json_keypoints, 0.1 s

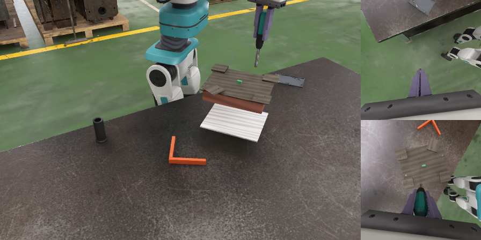R 477 -284 350, -1 0 -100, -94 35 1, 27. L 399 390 261, 0 1 -100, -76 -65 -1, 2. Base. Camera 673 -1458 802, -33 73 -59, 91 41 0
{"right": {"points": [478.5, -283.6, 470.3, 499.3, -291.8, 350.1, 455.4, -275.6, 350.5]}, "left": {"points": [399.5, 388.6, 381.4, 390.8, 383.2, 261.3, 407.2, 397.3, 261.5]}, "base": [0.0, 0.0, 0.000]}

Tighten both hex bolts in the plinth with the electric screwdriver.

{"right": {"points": [513.0, -304.3, 469.9, 530.0, -311.7, 349.9, 496.4, -296.9, 349.8]}, "left": {"points": [399.3, 388.9, 381.4, 391.1, 383.9, 261.4, 406.4, 397.0, 261.4]}, "base": [0.0, -0.1, -0.001]}
